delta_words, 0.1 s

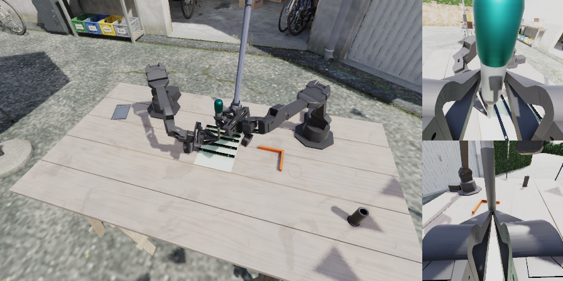R 2 728 683, 96 28 -2, -2 0 -100, 1. L 12 592 684, -78 26 57, 59 0 80, 29. Camera 1683, -2 73 68, 100 3 0

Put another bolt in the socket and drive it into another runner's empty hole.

R near 1 ccw 4 close 1 L right 0 cw 4 close 10
